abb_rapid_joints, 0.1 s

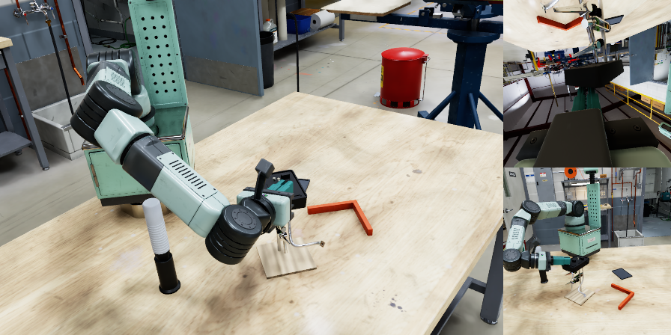R joints -5 81 47 59 19 92 57, 373 346 223, -86 47 -20, -47 -88 -3, 6. Camera 1174 269 727, -87 2 -49, 7 99 -9
MoveAbsJ [-5.3,80.9,47.0,59.4,18.6,92.4,57.0], vmax, fine, tool0;
g_MoveTo 6.1;

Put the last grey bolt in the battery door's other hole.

MoveAbsJ [-5.3,81.0,47.0,59.3,18.6,92.4,56.9], vmax, fine, tool0;
g_MoveTo 3.3;
